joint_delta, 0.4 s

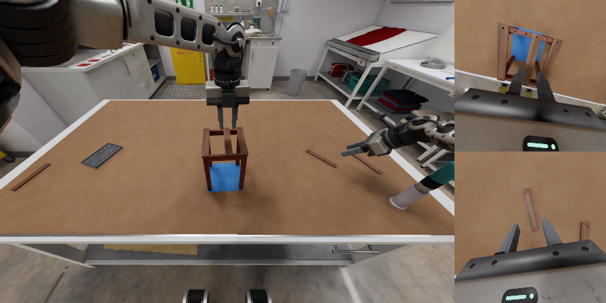R joints 79 60 -102 45 -43 55 -73, 562 -487 103, 44 37 -82, 64 -76 0, 46. L joints 117 0 -124 63 -49 76 53, 514 -2 262, -1 0 -100, 7 -100 0, 27. Torso joints 407. Base. Head 0 44. Camera 122 0 524, 72 0 -70, 0 -100 0

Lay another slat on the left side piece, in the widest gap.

L505500504496503509498500 B500500500
